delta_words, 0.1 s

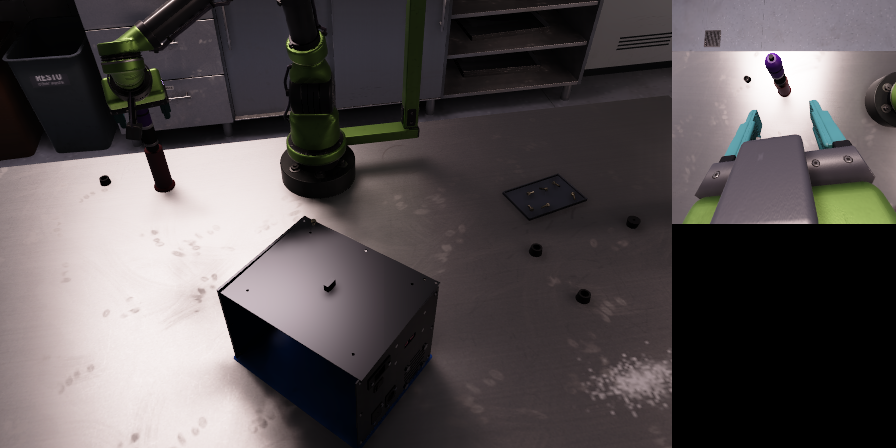R -386 579 925, -20 81 55, 94 0 34, 70. Camera 1587, -3 69 72, 100 4 0

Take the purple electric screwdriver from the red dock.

R left 27 down 7 away 32 tipnear 4 cw 10 tipright 1
